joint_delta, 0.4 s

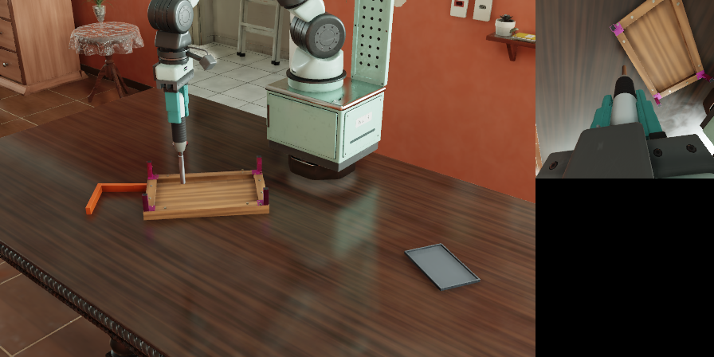R joints 28 30 32 104 -19 51 78, 469 -64 282, 0 0 -100, -91 -42 0, 32. Camera 1365 983 815, -67 -58 -46, -65 76 0

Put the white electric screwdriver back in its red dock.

R598470469511532505500468
